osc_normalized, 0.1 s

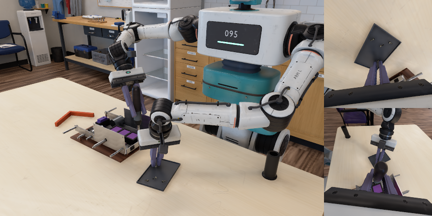R 404 -207 160, 21 61 -76, 94 -33 0, 30. L 444 -87 19, -21 -31 -93, 84 -54 0, 9. Base. Camera 990 442 577, -67 -61 -42, -67 74 -1

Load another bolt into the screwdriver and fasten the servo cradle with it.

[0.001, -0.002, -0.009, 0.000, 0.000, 0.000, 1.00, 0.000, 0.000, 0.000, 0.000, 0.000, 0.000, 0.86, 0.000, 0.000, 0.000]
